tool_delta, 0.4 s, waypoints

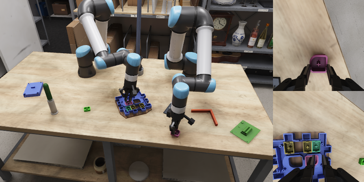R -56 813 998, -14 99 -4, -94 -15 -32, 17. L 215 871 797, 0 100 0, -51 0 -86, 42. Camera 917, 0 60 80, 100 0 0

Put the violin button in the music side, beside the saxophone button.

R500500500 L500500475500500500488
